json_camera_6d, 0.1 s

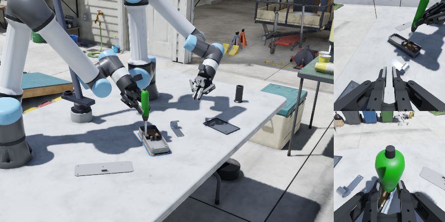R -98 -14 1553, 57 78 -25, -68 27 -68, 31. L 138 -72 1705, -38 80 -46, -90 -20 40, 12. Camera 758, 2 -92 -40
{"right": {"position": [-0.098, -0.014, 1.553], "rotation": [0.465, -0.556, -0.690, -0.680, 0.275, -0.680], "gripper": 0.031}, "left": {"position": [0.138, -0.072, 1.705], "rotation": [-0.227, -0.560, -0.797, -0.896, -0.201, 0.397], "gripper": 0.012}}

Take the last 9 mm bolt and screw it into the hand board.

{"right": {"position": [-0.099, -0.012, 1.554], "rotation": [0.464, -0.557, -0.689, -0.680, 0.275, -0.679], "gripper": 0.022}, "left": {"position": [0.138, -0.072, 1.705], "rotation": [-0.227, -0.560, -0.797, -0.896, -0.201, 0.397], "gripper": 0.012}}
